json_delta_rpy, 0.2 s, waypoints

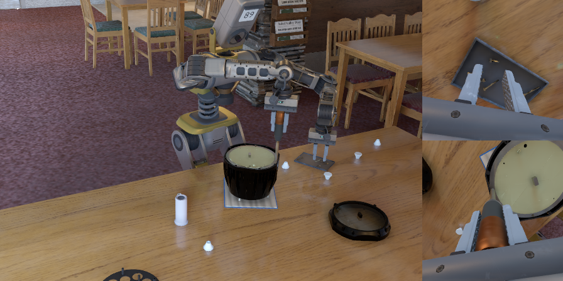R 515 -140 283, 1 -1 -100, -78 -63 0, 31. L 458 183 42, 0 0 -100, -80 -60 0, 30. Base. Camera 1605 -1303 991, -71 56 -44, 61 79 2

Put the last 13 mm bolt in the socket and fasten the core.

{"right": {"position": {"x": 0.1, "y": -0.1, "z": -0.3}, "rotation": {"roll": 0.2, "pitch": 0.3, "yaw": 0.3}, "grip": 0.00}, "left": {"position": {"x": 0.8, "y": -0.2, "z": -0.5}, "rotation": {"roll": 0.0, "pitch": 0.1, "yaw": 0.0}}}
